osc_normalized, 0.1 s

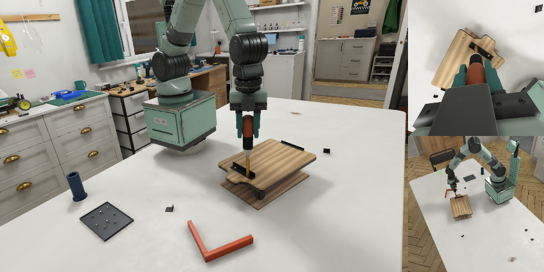R 420 -190 231, -1 0 -100, -88 -47 1, 34. Camera 717 -763 517, -57 71 -41, 80 59 -8

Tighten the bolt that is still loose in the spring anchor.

[-0.001, -0.003, 0.015, 0.000, 0.000, 0.000, 0.99]
